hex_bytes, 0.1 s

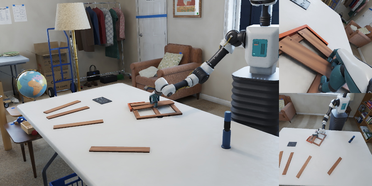R 71 682 1882, -4 100 -1, -31 -1 95, 28, tips 15 18 107, 17 76 106, 6 45 62, -10 43 56, -22 42 51. Base. Camera 692, -1 29 96, 100 4 0

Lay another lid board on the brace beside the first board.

7FA8017ED79D7D780AB5C800800800800800800800800800800800800800800800800800800
